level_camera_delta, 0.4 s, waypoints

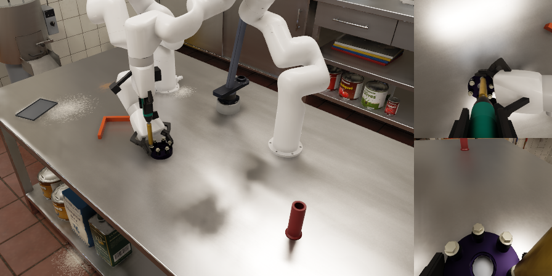R -170 838 1099, 52 52 -68, -79 0 -61, 84. L -200 649 1080, 0 100 0, -45 0 89, 32. Camera 861, 0 59 81, 100 0 0

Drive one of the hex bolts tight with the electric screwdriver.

R500500500500500500496 L501502499500500500468
